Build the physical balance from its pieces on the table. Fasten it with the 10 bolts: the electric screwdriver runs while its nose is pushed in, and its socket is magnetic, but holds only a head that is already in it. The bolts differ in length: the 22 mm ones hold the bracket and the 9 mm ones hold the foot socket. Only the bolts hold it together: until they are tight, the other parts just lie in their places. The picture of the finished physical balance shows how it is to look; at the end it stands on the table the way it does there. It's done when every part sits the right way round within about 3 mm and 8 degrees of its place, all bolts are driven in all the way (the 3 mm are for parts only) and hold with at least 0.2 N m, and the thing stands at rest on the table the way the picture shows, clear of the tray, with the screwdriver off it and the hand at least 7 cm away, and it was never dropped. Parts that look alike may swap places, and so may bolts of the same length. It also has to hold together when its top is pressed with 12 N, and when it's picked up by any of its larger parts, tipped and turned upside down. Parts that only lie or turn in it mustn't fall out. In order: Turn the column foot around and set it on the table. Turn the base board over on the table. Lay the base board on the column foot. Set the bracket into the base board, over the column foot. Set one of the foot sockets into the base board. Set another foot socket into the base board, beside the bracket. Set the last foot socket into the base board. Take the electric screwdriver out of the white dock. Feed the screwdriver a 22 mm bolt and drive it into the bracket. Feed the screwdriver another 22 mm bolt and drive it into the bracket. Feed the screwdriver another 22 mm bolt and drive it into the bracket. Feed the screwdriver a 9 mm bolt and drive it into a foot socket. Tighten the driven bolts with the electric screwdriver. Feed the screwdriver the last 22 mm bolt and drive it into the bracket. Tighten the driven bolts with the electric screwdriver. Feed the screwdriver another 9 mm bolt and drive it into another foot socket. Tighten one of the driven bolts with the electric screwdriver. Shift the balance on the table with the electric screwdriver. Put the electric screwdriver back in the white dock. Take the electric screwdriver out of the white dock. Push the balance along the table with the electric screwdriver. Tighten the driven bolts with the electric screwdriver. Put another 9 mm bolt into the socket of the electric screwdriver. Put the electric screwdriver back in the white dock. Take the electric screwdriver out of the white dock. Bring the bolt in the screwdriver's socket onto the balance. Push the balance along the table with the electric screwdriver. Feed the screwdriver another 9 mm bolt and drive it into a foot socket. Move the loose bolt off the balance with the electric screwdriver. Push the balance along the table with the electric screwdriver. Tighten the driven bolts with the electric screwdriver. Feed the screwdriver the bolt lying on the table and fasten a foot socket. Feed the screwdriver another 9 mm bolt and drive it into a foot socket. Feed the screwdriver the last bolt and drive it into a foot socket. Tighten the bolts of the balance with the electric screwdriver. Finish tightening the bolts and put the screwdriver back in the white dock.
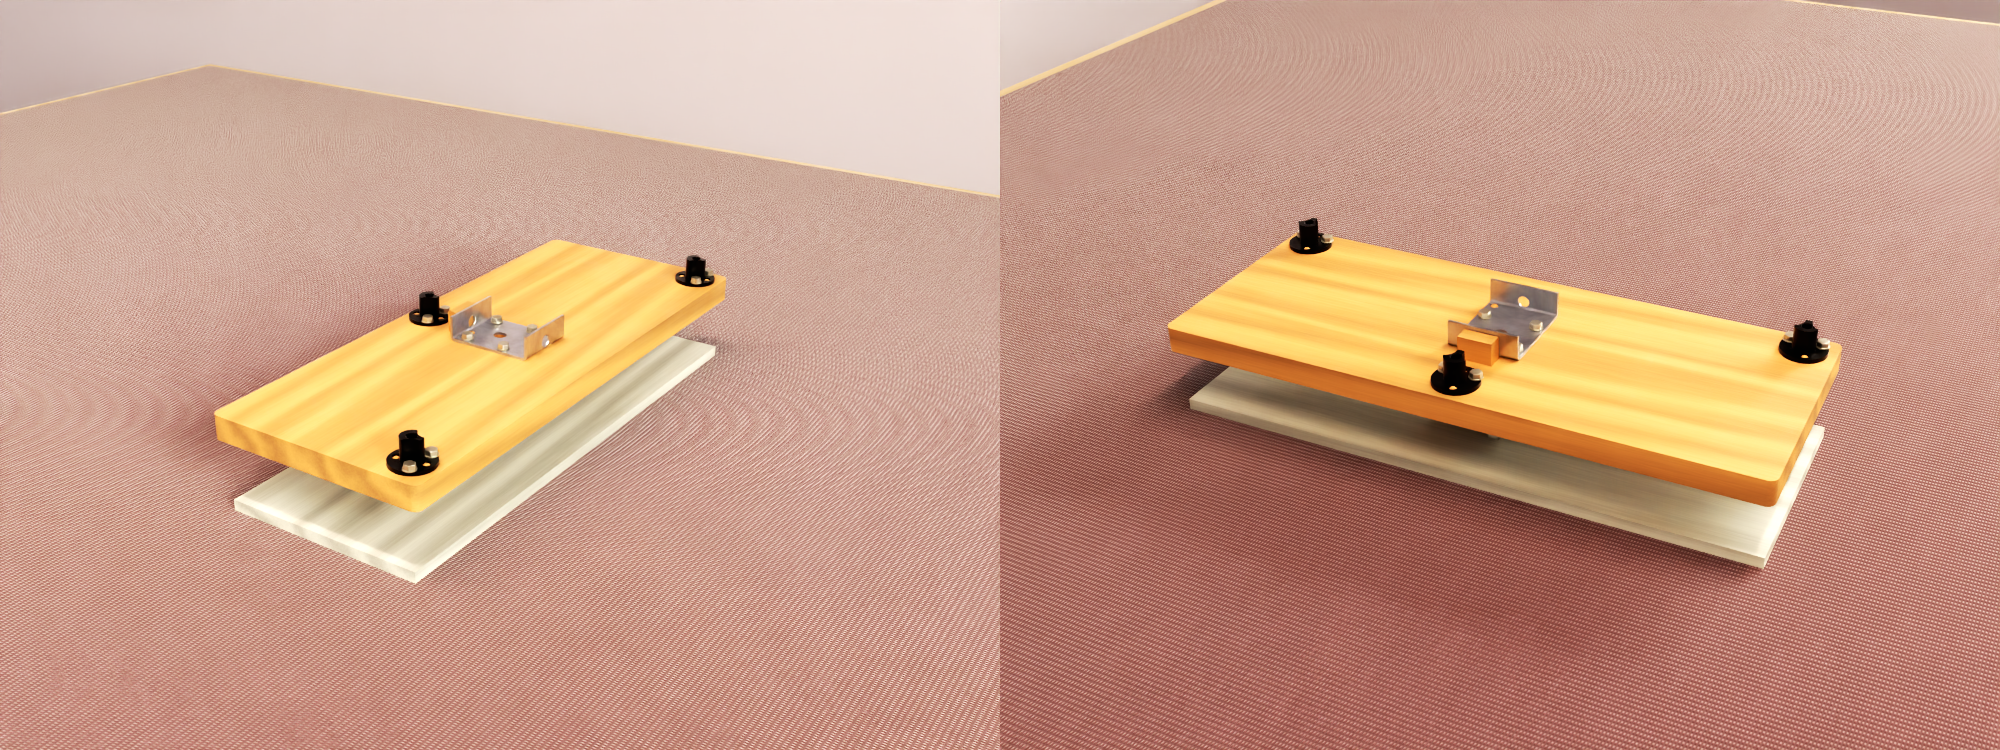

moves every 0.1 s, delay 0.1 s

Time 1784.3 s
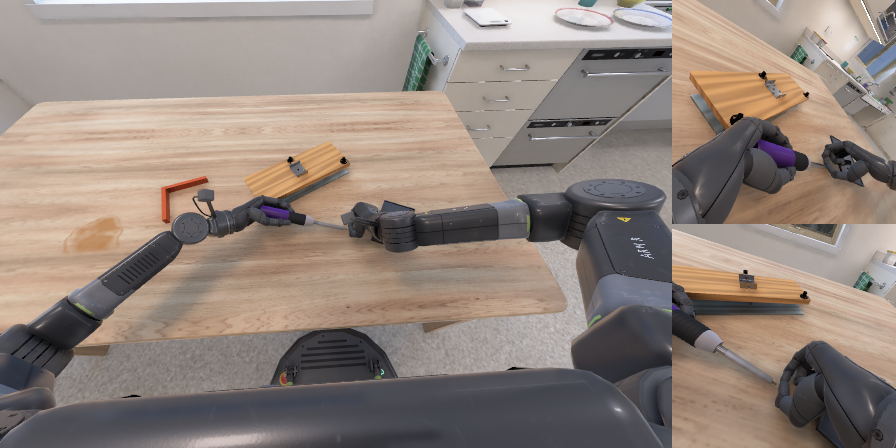C557 R508636336462592503504498600000t517540606i519550607m506544571r490540563l478539558e600567300 L465622337592536488494481402017t515468624i524436625m506436626r490457555l478459550e379594252 E497553

hold
hold
Lt505477491
hold
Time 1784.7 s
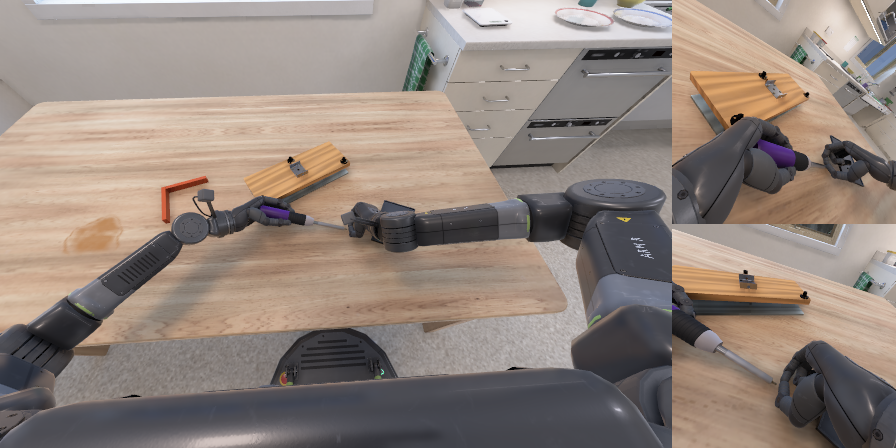C557 R508636336462592503504498600000t517540606i519550607m506544571r490540563l478539558e600567300 L465622337592536488494481402017t515468624i524436625m506436626r490457555l478459550e379594252 E497553

hold
hold
Lt503477491
hold
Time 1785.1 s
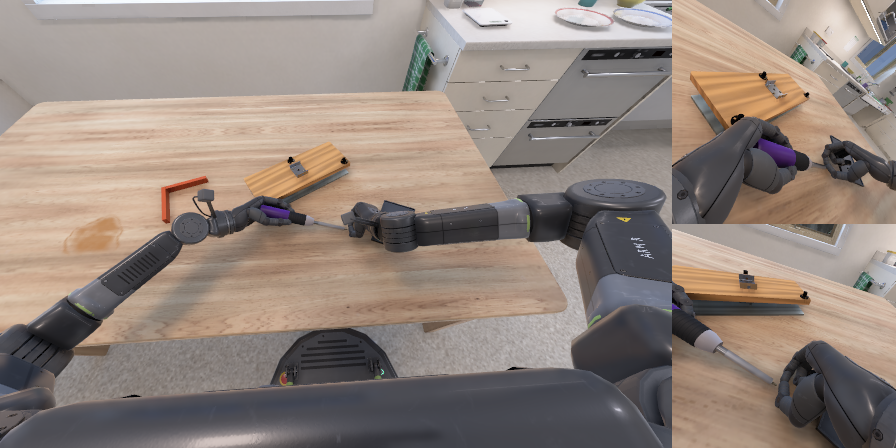C557 R508636336462592503504498600000t517540606i519551608m507544571r490540563l478539558e600567300 L465622337592536488494481402019t518469624i526433626m505438625r490457555l477459550e379594252 E497553

Ri500499499 Lt500475491i496516496
Lt500478492
hold
hold
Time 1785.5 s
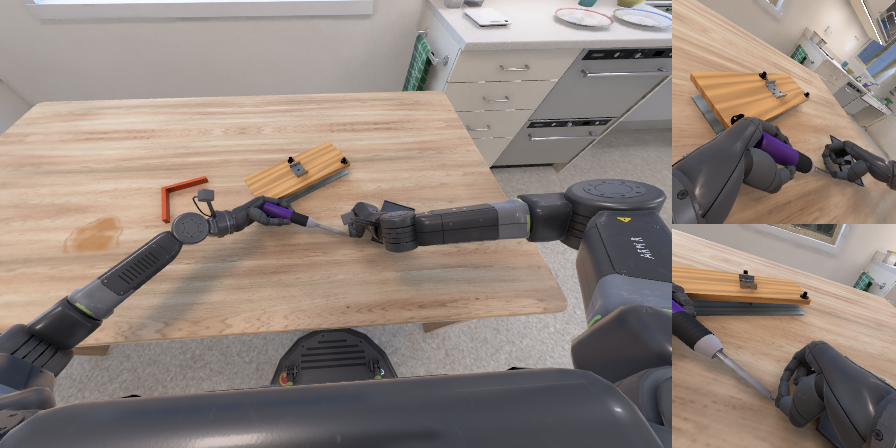C557 R508636336462592503504498600000t517540606i519550607m507544571r490540563l478539558e600567300 L465622337592536488494480402014t516466623i524434626m506440624r490457555l478459550e379594252 E497553

Lt502478492i497516495
Lm500507497
L502499499500500499500i499511496
Rm500499500 Li500507498m500503500
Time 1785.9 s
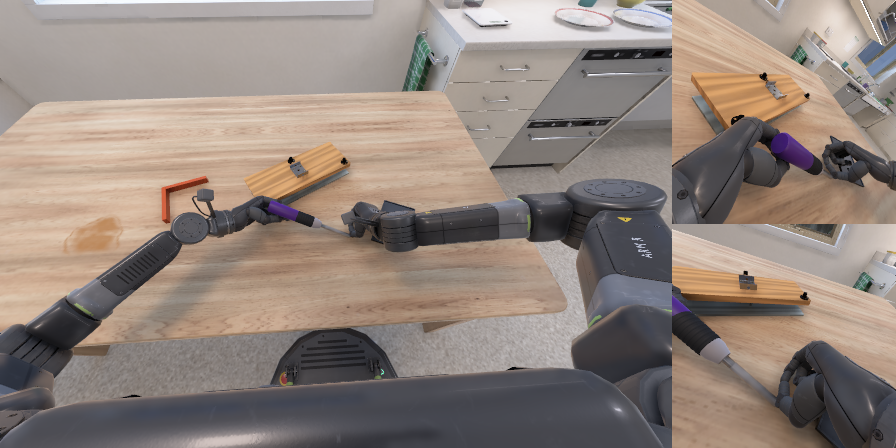C558 R515643336462592502502498600000t517540606i519550607m507544571r490540563l478539558e607575300 L472630336593536489496481402000t516449618i522445623m506449620r490457555l478459550e386602250 E497553

L501499499t501495498
Rt501503499 Lm500503500
Lt501495499i498507498m500503500
Lm500503499
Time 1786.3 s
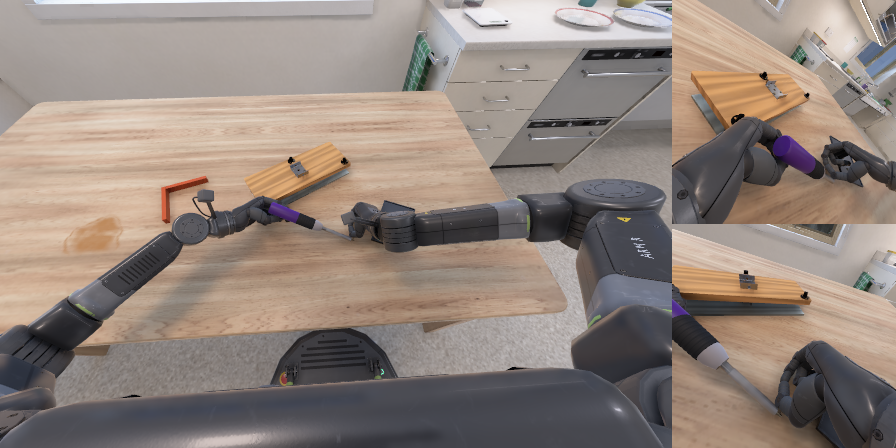C557 R508636336462592503504498600000t518540606i519550607m507543571r490540563l478539558e600567300 L465622337593535488495481402000t516447617i523448623m506452621r490457555l478459550e379594252 E497553

Lt502494498i498506498m500503499
Lt502493497i498507497m500504498
Lm500503499
Li499506498m500502500
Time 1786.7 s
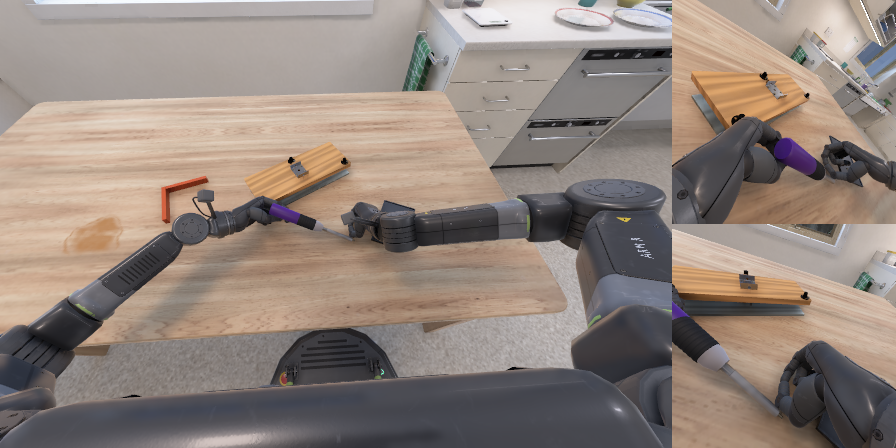C558 R515644336462592502502498600000t518540606i519550607m507543571r490540563l478539558e607575300 L472630336593535489496481402000t515445617i522450622m506454620r490457555l478459550e386602250 E497553

hold
Lm500501501
Lt502496498
Li499503499
